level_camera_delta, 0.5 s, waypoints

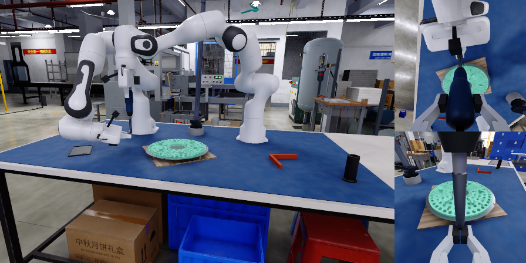R -316 278 1009, 95 17 26, 26 0 -97, 2. L -307 90 1013, 0 100 -1, -11 1 99, 36. Camera 380, 0 24 97, 100 -1 0

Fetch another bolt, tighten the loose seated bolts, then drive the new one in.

R500500500500500500512 L500501500500493500491
